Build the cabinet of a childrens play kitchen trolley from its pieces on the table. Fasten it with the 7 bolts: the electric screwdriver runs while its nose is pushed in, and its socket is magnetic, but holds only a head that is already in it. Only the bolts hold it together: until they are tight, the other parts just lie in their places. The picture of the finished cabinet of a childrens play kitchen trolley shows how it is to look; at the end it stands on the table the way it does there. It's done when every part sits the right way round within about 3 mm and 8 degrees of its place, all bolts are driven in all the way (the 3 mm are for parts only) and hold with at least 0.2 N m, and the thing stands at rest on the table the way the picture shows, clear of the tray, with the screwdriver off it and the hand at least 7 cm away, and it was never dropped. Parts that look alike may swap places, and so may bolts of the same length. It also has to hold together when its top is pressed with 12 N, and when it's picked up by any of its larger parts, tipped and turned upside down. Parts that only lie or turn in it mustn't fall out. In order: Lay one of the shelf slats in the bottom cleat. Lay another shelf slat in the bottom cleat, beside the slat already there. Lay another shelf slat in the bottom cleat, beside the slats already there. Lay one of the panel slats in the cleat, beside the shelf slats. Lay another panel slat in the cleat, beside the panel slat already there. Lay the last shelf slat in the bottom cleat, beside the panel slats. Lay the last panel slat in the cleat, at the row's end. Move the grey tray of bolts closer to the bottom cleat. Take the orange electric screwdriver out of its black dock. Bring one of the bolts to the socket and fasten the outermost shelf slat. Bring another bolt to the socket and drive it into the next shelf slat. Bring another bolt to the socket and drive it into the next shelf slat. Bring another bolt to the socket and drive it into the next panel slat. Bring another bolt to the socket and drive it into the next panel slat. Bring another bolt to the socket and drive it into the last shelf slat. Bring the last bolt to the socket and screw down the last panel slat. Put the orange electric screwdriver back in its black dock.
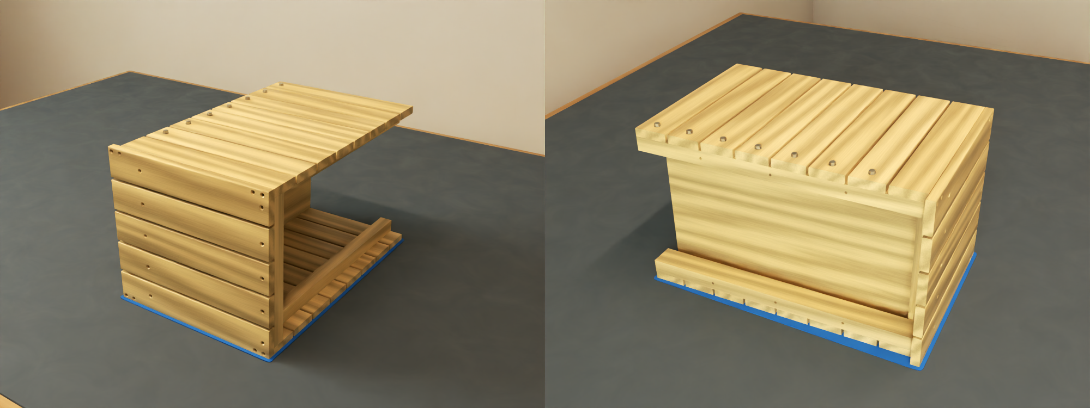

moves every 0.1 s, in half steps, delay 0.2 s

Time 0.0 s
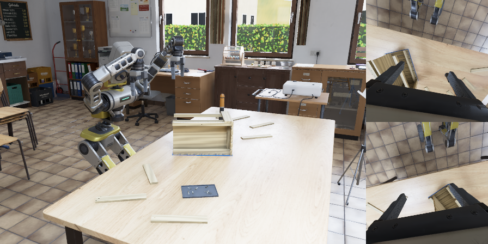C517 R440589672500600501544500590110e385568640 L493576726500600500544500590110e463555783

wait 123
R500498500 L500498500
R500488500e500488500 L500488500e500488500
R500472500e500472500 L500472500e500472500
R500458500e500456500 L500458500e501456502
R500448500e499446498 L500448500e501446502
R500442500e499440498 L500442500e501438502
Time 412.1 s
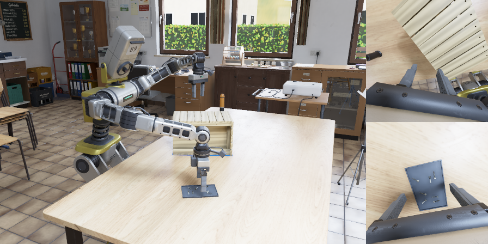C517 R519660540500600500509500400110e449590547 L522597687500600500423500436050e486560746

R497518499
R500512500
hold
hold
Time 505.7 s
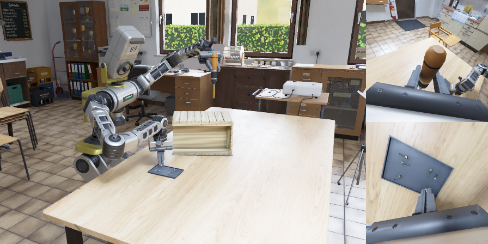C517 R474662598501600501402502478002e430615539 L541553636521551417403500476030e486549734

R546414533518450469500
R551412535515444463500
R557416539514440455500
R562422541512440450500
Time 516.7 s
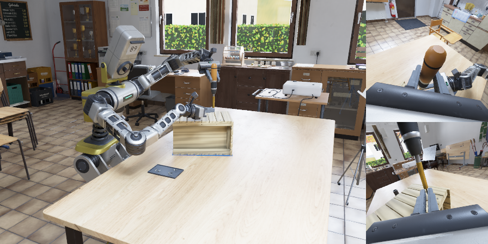C517 R540604640583511555556501417017e450619557 L541566636521551417403500476030e487554738

R472502479500500500521 L500496500
R466500475 L500506500
R465498478500500500507 L500518500
R472500484 L502532499
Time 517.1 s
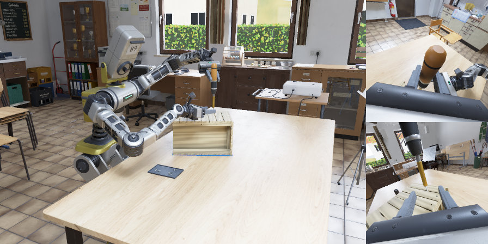C517 R536604638583511555556501417063e447620554 L541566636521551417403500476030e488554738

R483502490 L503538501
L503538501
L500528500
L499518498
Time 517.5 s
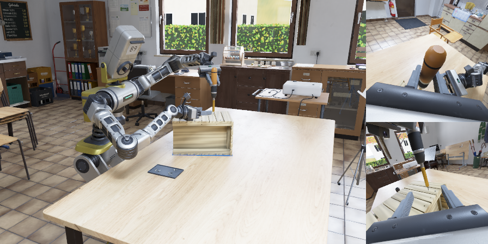C517 R530604634583511555555501417070e442620550 L541572636521551417403500476030e488556739

L500510500
Le497496499
hold
hold
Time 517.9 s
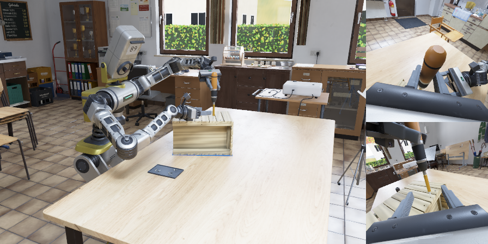C517 R530604634583511555556501417070e442620550 L541577635521551417403500476030e489558740

L498498501
hold
hold
hold
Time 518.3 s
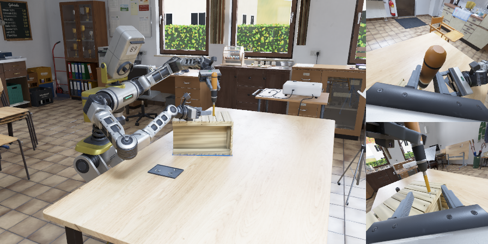C517 R530604634583511555556501417070e442620550 L541577636521551417403500476030e488558740

hold
hold
hold
hold
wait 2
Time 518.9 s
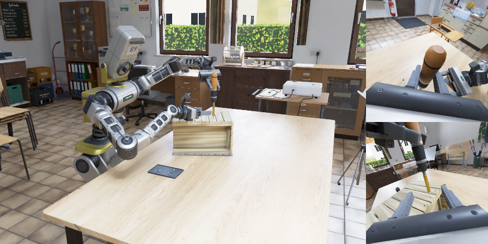C517 R530604634583511555556501417070e442620550 L541577636521551417403500476030e488558740

hold
hold
hold
hold
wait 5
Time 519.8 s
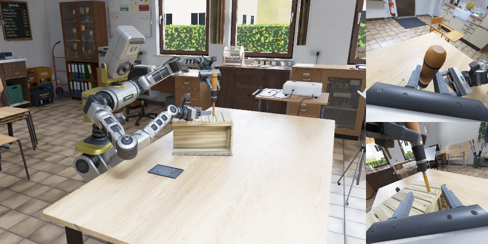C517 R530604634583511555556501417070e442620550 L541577636521551417403500476030e488558740

hold
hold
hold
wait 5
L497500499
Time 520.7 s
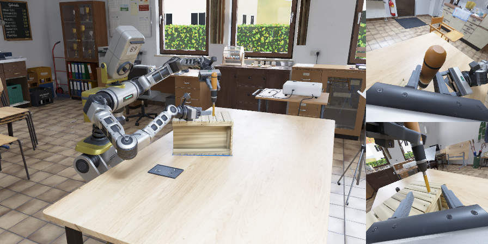C517 R530604634583511555556501417070e442620550 L541577636521551417403500476030e488558740

L497504499
L496506500
L496508502
L498508501
L500508500
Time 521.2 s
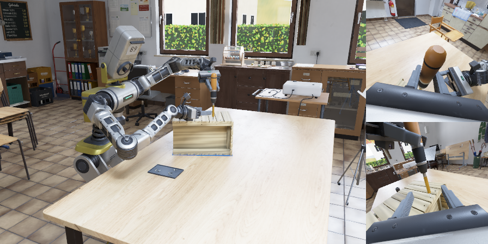C517 R530604634583511555556501417070e442620550 L541578635521551417403500476030e488558740

L500506500
hold
hold
L498498501
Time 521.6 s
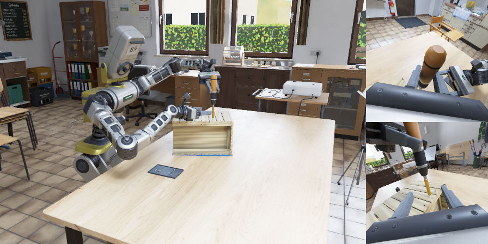C517 R530604634583511555556501417070e442620550 L541580635521551417403500476030e489559740

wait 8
L500500500
L500502500
L500506500
L500508500
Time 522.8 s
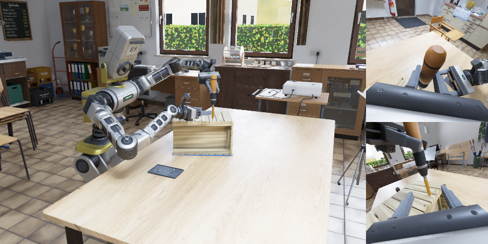C517 R530604634583511555556501417070e442620550 L541580635521551417403500476030e489559741

L500508500
L500506500
L499508498501500502500
L500512500
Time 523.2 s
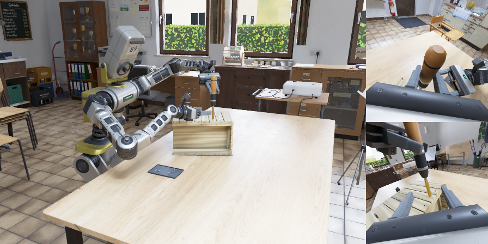C517 R530604634583511555556501417070e442620550 L541581635521551417403500476030e489559741

L500514500
L498516501
L497516499
L499516498503502503500
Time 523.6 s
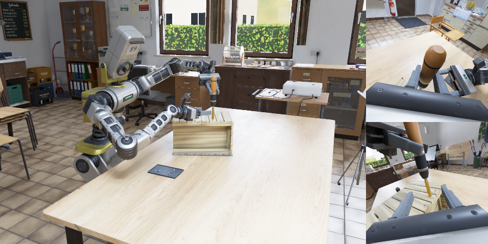C517 R530604634583511555556501417070e442620550 L541582635521551416403500475030e489559741

hold
L500516500
hold
hold
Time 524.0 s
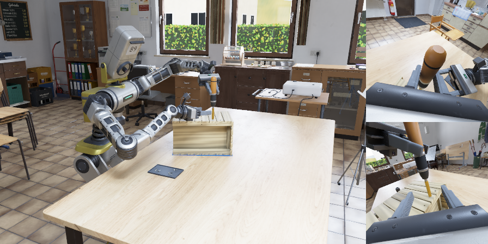C517 R530604634583511555556501417070e442620550 L541582635521551417403500476030e489560741

hold
hold
hold
hold
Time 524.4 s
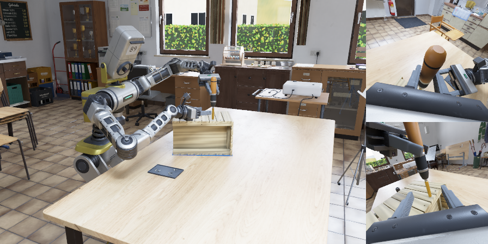C517 R530604634583511555556501417070e442620550 L541582635521551416403500476030e489560741

hold
L498516501
hold
L500516500
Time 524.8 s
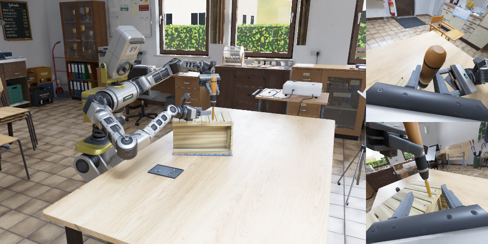C517 R530604634583511555556501417070e442620550 L541582635521551416403500476030e489560741

L500516500503500503500
hold
hold
hold
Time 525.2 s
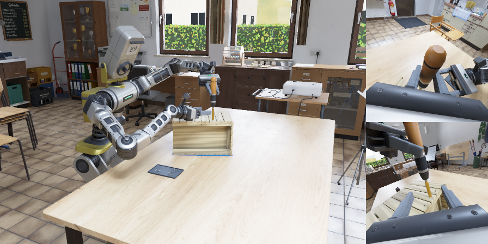C517 R530604634583511555556501417070e442620550 L541583635521551416403500476030e489560741

hold
hold
hold
L500516500
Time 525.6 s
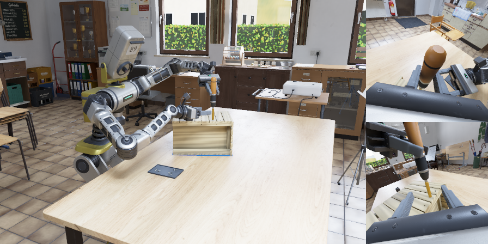C517 R530604634583511555556501417070e442620550 L541583635521551416403500476030e489560741

hold
L500516500
hold
L498518501
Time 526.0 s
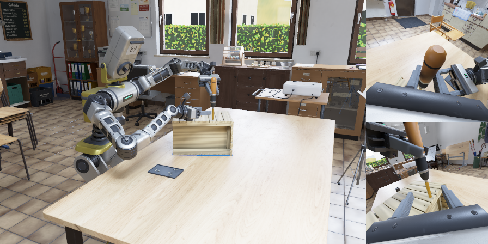C517 R530604634583511555556501417070e442620550 L541583635521551416403500476030e489560741

hold
L499516498
hold
L499516498
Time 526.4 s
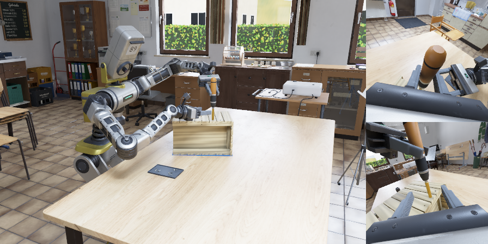C517 R530604634583511555556501417070e442620550 L541583636521550416403500476030e489560741

hold
hold
hold
L500516500
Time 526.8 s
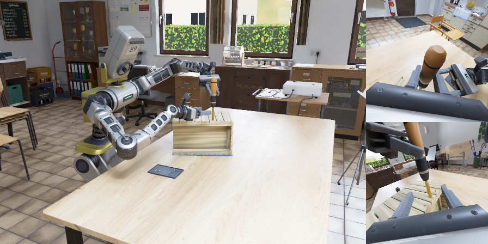C517 R530604634583511555556501417070e442620550 L541583635521551417403500476030e489560741

hold
L500516500
hold
hold
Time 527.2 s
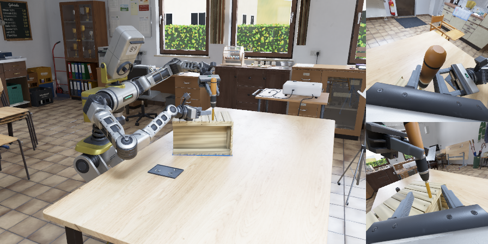C517 R530604634583511555556501417070e442620550 L541584635521551416403500476030e489560741

hold
hold
L498516501
hold
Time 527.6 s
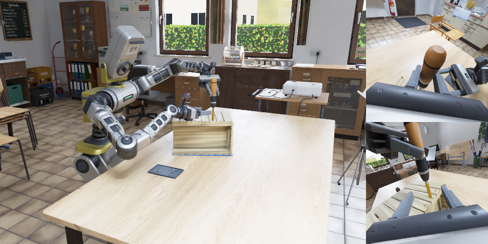C517 R530604634583511555556501417070e442620550 L541584635521551416403500476030e489560741

hold
hold
hold
hold
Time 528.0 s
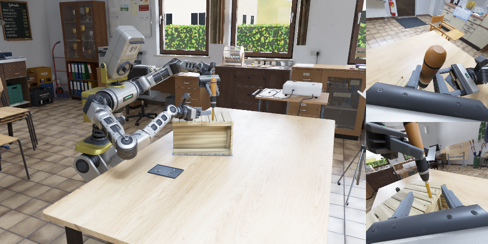C517 R530604634583511555556501417070e442620550 L541584636521551416403500475030e489560741

hold
L500518500
L497518499
hold
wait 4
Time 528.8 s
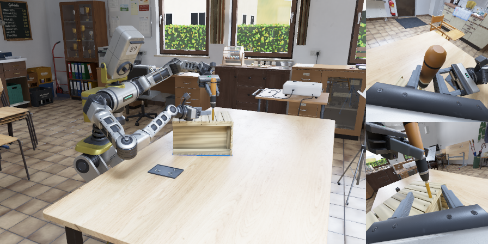C517 R530604634583511555556501417070e442620550 L540584636521551416403501475030e489560741

hold
hold
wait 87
R497498497498500501500 L499516498
R493494494496500500500 L499514498
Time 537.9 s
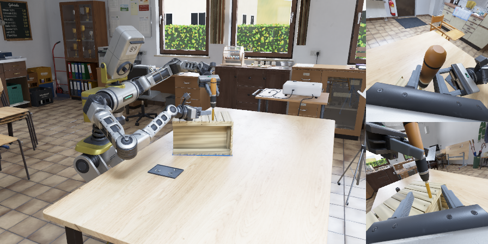C517 R530604634583511555556501417070e442620550 L540584636521551416403501476030e489561741

R486498486484496498500 L498508501
R480506478468494496500 L498502501
R475522471447488492500e484420455 L498494501501500502500
R476540467429482490500 L498484501
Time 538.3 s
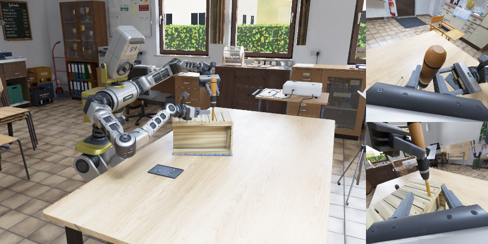C517 R528603632582515556557493418070e441617547 L541583636521551416403500476030e489560741

R476552462418476490500 L497472499
R472556464416470489496 L493458499
R472556464416464491500 L489456500
R473556466417458493468 L487450501
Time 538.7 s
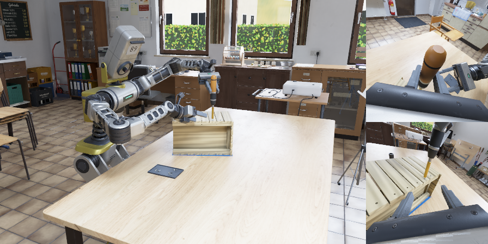C517 R522612624576538553565450443070e438600539 L540579635521551417403499476030e489559741

R472556464420452494500 L484442502
R471556462422446495473 L479438502e484472498
R471556462426442498500 L479440502
R471554462429438501500 L479446502
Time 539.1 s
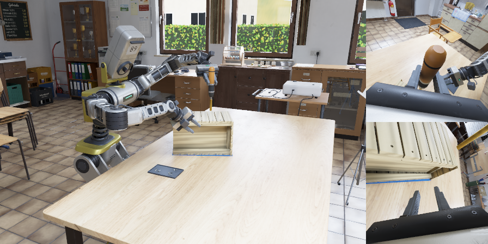C517 R516625616563564544570429504021e436586537 L537568636521551417403500476030e487555740

R471554462435432505500 L483452501
R469554461440428507500e514480514 L485458500
R469554461444426510500 L488468498
R471552460449424512500 L492478501e493488499
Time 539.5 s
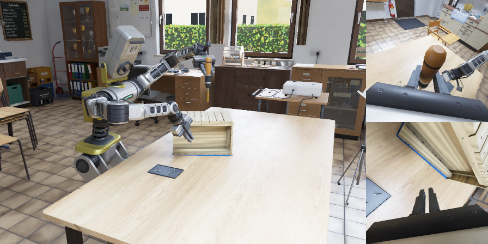C517 R510637608543585532553448567009e437580538 L533557636521551417403500476030e484550739

R471552462452420515500 L496486502
R471552462458418519500
R472548464465424521500
R474540468472430520500
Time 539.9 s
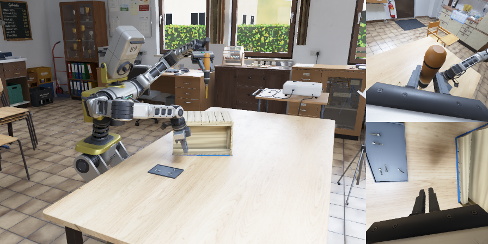C517 R503648600520597516506483598009e441578541 L532553636521551417403500476030e483547739

R479530476479446517500
R487520484486464512500
R494512492494480507500
R498504496
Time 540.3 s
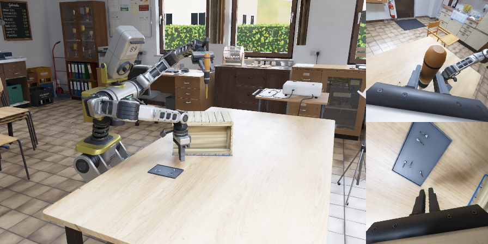C517 R498656593501600502462498593009e446580545 L532553636521551417403500476030e483548739

hold
hold
R500500500
hold
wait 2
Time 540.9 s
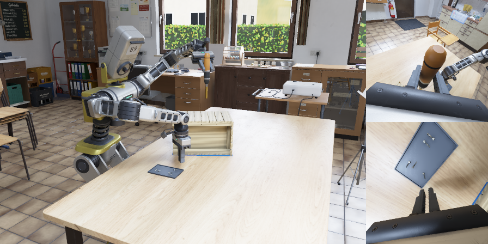C517 R498657593499600501457499590009e447581546 L532553636521551417403500476030e483548739

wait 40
R497502497
R489506494
R479512491498500501505
R471518486498498501500
R468522485
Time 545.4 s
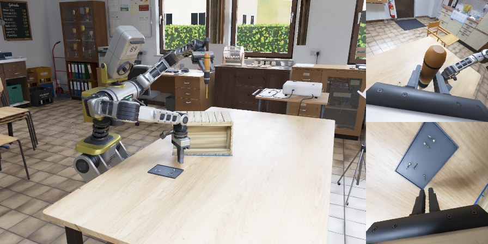C517 R496658592499600501457499590009e446581545 L532553636521551417403500476030e483548739

R470526484
R478526489
R487520495
R495512498500500500503
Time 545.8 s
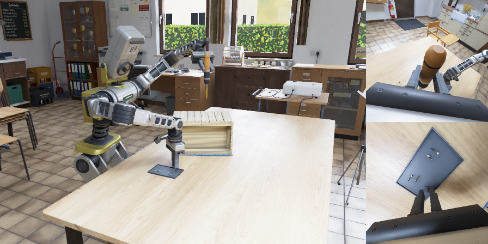C517 R490663588499600500456500590014e442583541 L532553636521551417403500476030e483548739

R500508500
R500504500500500500496e503494503
hold
hold
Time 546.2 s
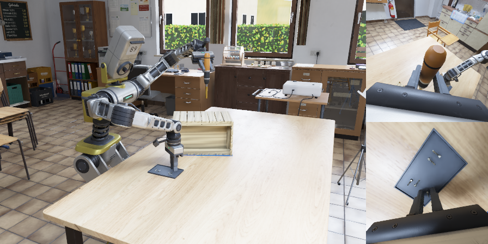C517 R489666588499600500456499590017e442584541 L532553636521551417403500476030e483548739

hold
hold
R500500500
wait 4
R500500500500500500487
hold
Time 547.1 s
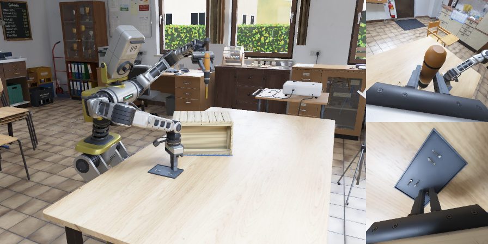C517 R489666588499600500456499590013e442583541 L532553636521551417403500476030e483547739

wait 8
R500498500
R499496498500504500500
R498496494500520500500
R496496491500536500500
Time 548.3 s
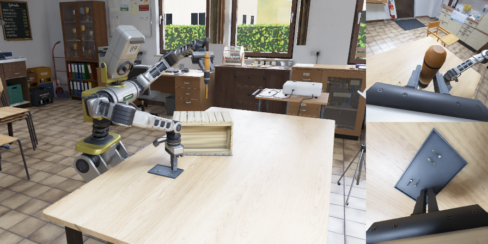C517 R489666588499600500456499590006e442583541 L532553636521551417403500476030e483547739

R494500492500542500500
R495502493500540500500
R496504495500526500500
R497504497500512500514
